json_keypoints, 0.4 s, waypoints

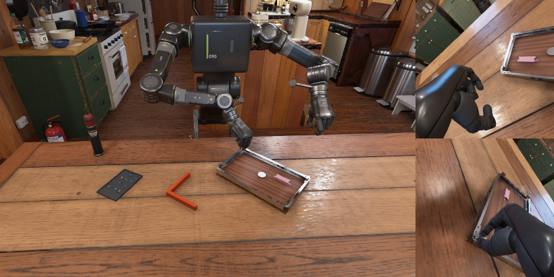R 399 75 45, -2 1 -100, 71 70 0, 0, tips 15 39 124, 17 52 125, 6 45 64, -10 42 57, -21 41 52. L 475 330 162, 0 0 -100, -100 1 0, 19, tips 17 -23 106, 17 -71 107, 6 -44 74, -10 -40 66, -21 -39 60. Base. Camera 1267 -135 658, -84 5 -54, 6 100 0
{"right": {"points": [401.6, 73.5, 165.2, 392.4, 68.1, 45.3, 406.6, 82.2, 45.2], "thumb": [15.4, 38.7, 124.4], "index": [16.6, 51.6, 125.2], "middle": [6.1, 44.8, 64.3], "ring": [-10.1, 42.2, 56.9], "little": [-21.2, 40.9, 52.2]}, "left": {"points": [475.4, 329.8, 281.8, 455.8, 329.9, 161.8, 494.7, 329.5, 161.7], "thumb": [17.1, -23.3, 106.3], "index": [16.8, -70.9, 107.4], "middle": [6.0, -43.5, 74.3], "ring": [-9.9, -40.3, 65.7], "little": [-21.3, -39.2, 59.5]}, "base": [0.0, 0.0, 0.000]}

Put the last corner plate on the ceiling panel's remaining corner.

{"right": {"points": [398.1, 71.1, 163.3, 391.8, 68.5, 43.1, 406.1, 82.5, 43.7], "thumb": [17.4, 47.2, 121.8], "index": [17.2, 46.0, 123.2], "middle": [6.0, 44.8, 64.2], "ring": [-10.5, 41.5, 57.5], "little": [-20.7, 40.8, 52.4]}, "left": {"points": [475.2, 329.1, 282.0, 455.8, 329.4, 162.0, 494.6, 329.0, 162.0], "thumb": [17.4, -22.9, 105.8], "index": [17.0, -71.2, 107.4], "middle": [6.0, -43.6, 74.4], "ring": [-9.9, -40.5, 65.6], "little": [-21.4, -39.3, 59.5]}, "base": [0.1, -0.1, 0.000]}
